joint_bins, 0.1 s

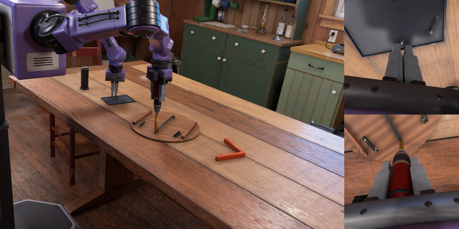R joints 132 58 35 116 -59 -78 -121, 452 -294 169, 3 -4 -100, 16 -99 4, 31. L joints 111 6 25 87 -46 -44 125, 523 146 28, 5 9 -99, -87 50 0, 6. Torso joints 762. Base. Camera -372 -1288 639, 62 68 -38, 76 -63 12

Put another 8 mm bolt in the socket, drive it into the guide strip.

129 116 127 137 116 129 150 0 128 128 128 128 128 128 128 22 128 128 128 128
